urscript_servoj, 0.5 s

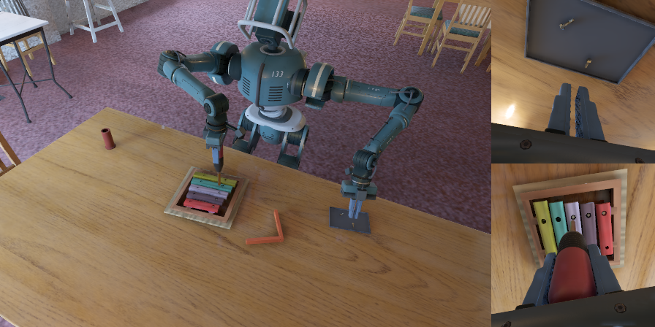R joints 109 10 -101 78 -70 88 -39, 482 -4 990, -1 -2 -100, 97 26 -1, 35. L joints 55 98 -75 117 67 -54 49, 378 488 829, 36 13 -93, -34 94 0, 8. Torso joints 333. Base. Camera 1203 427 1718, -67 -30 -67, -43 90 3
servoj([1.9109, 0.1802, -1.7610, 1.3675, -1.2227, 1.5305, -0.6884]) # right
rq_move(174) # right
servoj([0.9515, 1.7134, -1.3078, 2.0441, 1.1753, -0.9450, 0.8474]) # left
rq_move(238) # left
set_torso([0.333])
set_base([0.000, 0.000, 0.0000])

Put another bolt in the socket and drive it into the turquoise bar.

servoj([1.9120, 0.1805, -1.7602, 1.3684, -1.2222, 1.5318, -0.6873]) # right
rq_move(255) # right
servoj([0.9134, 1.6995, -1.3467, 1.9719, 1.1631, -0.8612, 0.8340]) # left
rq_move(235) # left
